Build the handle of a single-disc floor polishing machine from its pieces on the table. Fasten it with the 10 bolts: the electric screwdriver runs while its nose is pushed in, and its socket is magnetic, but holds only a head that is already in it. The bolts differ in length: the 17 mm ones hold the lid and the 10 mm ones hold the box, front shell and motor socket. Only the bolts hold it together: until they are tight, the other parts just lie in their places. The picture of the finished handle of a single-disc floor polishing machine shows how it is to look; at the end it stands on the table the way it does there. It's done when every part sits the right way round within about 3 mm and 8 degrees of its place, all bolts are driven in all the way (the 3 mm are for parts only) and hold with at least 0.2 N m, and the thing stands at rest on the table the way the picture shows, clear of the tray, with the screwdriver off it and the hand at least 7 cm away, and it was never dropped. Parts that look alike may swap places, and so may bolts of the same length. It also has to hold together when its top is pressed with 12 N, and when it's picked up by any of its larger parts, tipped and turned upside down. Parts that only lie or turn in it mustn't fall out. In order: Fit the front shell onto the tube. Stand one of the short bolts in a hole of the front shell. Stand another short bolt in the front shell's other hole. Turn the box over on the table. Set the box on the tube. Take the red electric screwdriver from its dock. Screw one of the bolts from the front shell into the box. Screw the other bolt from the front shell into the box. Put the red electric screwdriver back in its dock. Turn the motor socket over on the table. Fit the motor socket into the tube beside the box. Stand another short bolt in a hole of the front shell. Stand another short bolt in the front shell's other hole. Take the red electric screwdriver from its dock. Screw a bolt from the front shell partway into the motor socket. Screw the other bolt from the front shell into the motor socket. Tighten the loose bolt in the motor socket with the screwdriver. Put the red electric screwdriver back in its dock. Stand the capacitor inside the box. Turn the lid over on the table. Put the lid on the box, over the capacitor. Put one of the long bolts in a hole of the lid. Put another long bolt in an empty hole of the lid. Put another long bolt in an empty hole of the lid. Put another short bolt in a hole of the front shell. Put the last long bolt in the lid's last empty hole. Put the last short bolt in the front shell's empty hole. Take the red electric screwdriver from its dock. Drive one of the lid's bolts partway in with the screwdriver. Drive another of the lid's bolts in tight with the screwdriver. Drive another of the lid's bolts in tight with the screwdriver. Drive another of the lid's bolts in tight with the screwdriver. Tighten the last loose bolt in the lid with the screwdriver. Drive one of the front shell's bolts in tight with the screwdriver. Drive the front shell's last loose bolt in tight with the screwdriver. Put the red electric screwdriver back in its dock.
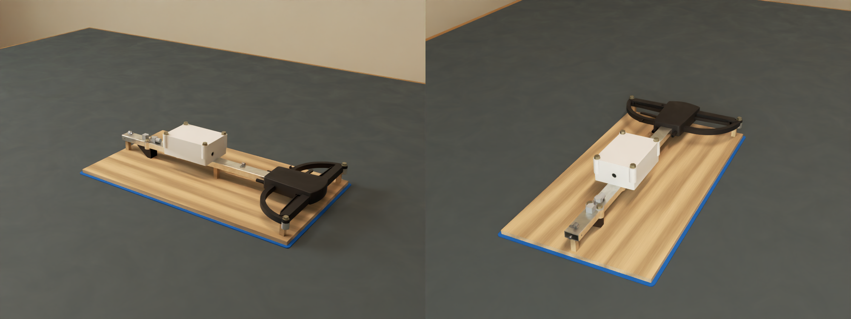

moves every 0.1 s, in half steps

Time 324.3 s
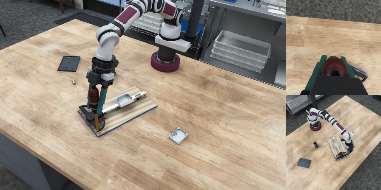C541 R468639382485594469414503551032

hold
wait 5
R503504501
hold
R504502501
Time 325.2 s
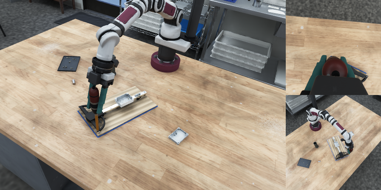C541 R468639382485594469414503551032

hold
hold
R503504503
hold
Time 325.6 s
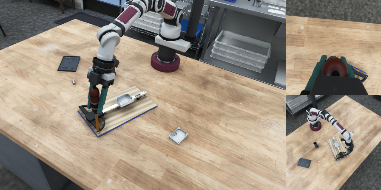C541 R468639382484594469414502551032

R501502504
hold
R499504503502500499500
hold
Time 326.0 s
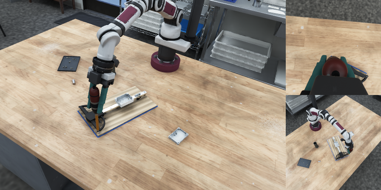C541 R468639382484594469414503551032

R498502501
R497500499
hold
R499500498
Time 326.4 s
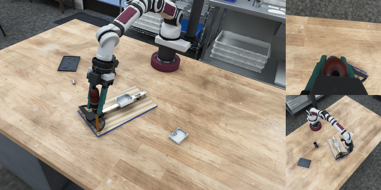C541 R468639382485594469414503551032

hold
R501500497
R502500499
hold
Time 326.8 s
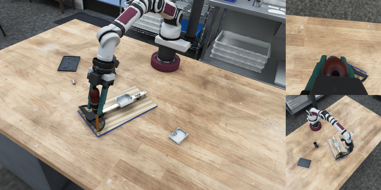C541 R468639382485594470414502551032

R501502502
hold
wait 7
R500500500
R500498500
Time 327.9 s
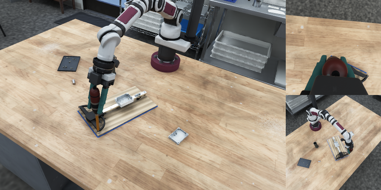C541 R468639382484594469414502551032

R500496500
R500490500
R500486500
R500482500
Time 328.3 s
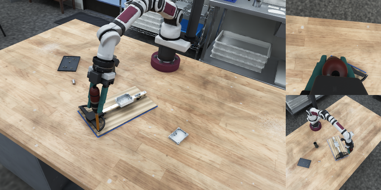C541 R468638382485594469414502551032

R497482499
R497482497
R497486497
R499488498
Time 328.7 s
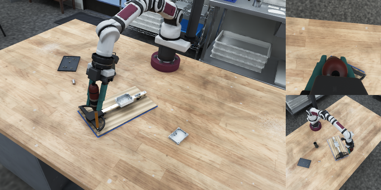C541 R468635381485594470414502551032

R499490498
hold
hold
hold
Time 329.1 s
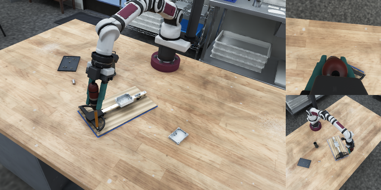C541 R468634381485594469414502551032

hold
hold
hold
hold
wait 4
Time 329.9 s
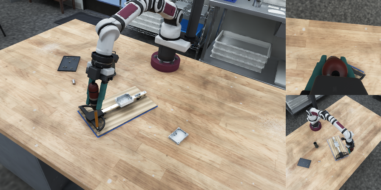C541 R468634381485594469414502551032

hold
hold
hold
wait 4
R503490501
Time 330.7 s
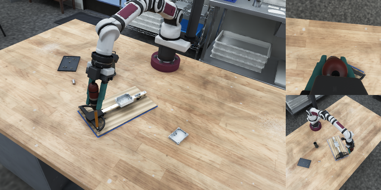C541 R468634381485594469414502551032

R504478505
R509472516500502500500
R518474530500504500500
R529474550500506500500
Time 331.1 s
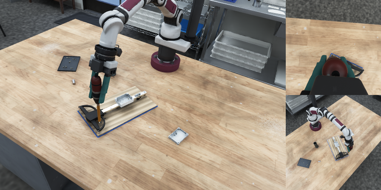C541 R471629385484594469415503552032

R538472567500508500500
R552474582502510499500
R560480590504512499500
R567488596504514499500
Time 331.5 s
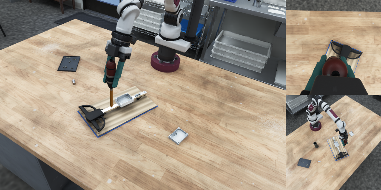C541 R482624403480593469419502559032

R568494600503514497500
R566502601503514497500
R564510601503514497500
R560520596504514499500
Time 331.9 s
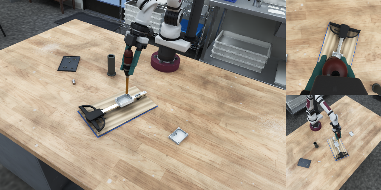C541 R495625424478593471426503567032

R556528591504512499500
R547530573504510499500
R537532555501508497500
R524530534
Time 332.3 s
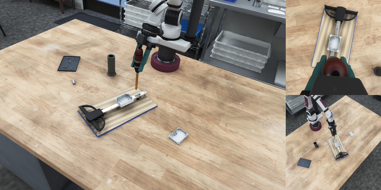C541 R504631438477593473430503572032

R511528515
R504518505
R501508502502500499500
R500500500
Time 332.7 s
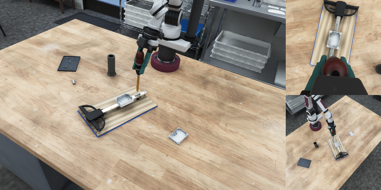C541 R505635439477594474430503572032

hold
hold
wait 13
R500500500
R500504500
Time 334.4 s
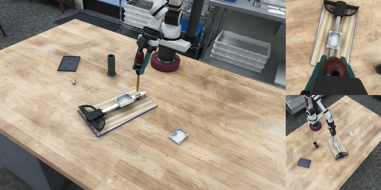C541 R505635439477594474430503572032

R500506500
R502506499
R502506499
R500506500
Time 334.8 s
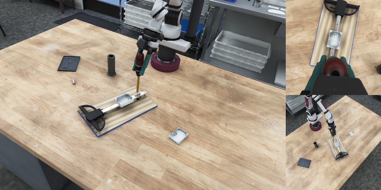C541 R505637438477594474430503572032

R500504500
R500502500
R502502499
R500502500
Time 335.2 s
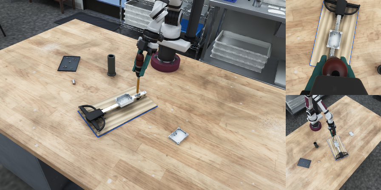C541 R505638438477594474430503572032

hold
R501502502
hold
hold
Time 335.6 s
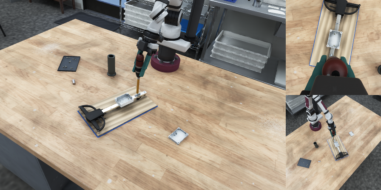C541 R505638439477594474430503572032

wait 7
R500500500
hold
R500502500
hold
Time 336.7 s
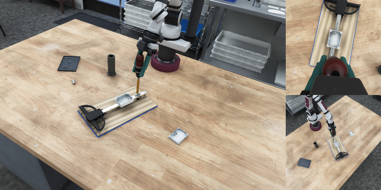C541 R505638439477594474430503572032

R502502499
hold
R501502502
hold
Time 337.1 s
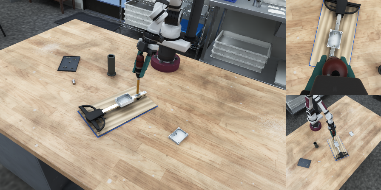C541 R505639439477594474430503571032

hold
R500502500
hold
hold
